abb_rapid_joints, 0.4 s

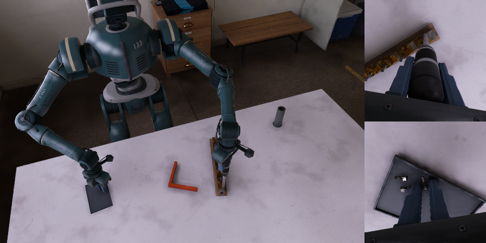R joints 53 47 -80 94 -117 75 91, 439 -240 17, 1 0 -100, 68 73 1, 13. L joints 78 28 -73 50 -104 93 -129, 609 265 188, -3 -1 -100, 51 -86 0, 33. Torso joints 431. Base. Camera 1198 -37 1123, -67 17 -72, 29 96 -5
T_ROB_R: MoveAbsJ [52.9,46.9,-79.7,93.6,-116.7,74.7,91.1], vmax, fine, tool0;
T_ROB_R: g_MoveTo 12.5;
T_ROB_L: MoveAbsJ [77.7,27.8,-72.6,50.5,-104.4,93.1,-128.8], vmax, fine, tool0;
T_ROB_L: g_MoveTo 33.0;
Set_torso [430.6];
Set_base [0.0,0.0,0.0];

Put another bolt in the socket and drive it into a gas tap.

T_ROB_R: MoveAbsJ [53.0,46.7,-79.7,93.1,-116.5,74.6,90.8], vmax, fine, tool0;
T_ROB_R: g_MoveTo 7.5;
T_ROB_L: MoveAbsJ [77.2,27.8,-72.6,50.3,-104.4,92.4,-129.0], vmax, fine, tool0;
T_ROB_L: g_MoveTo 0.0;
Set_base [0.1,-0.1,0.0];
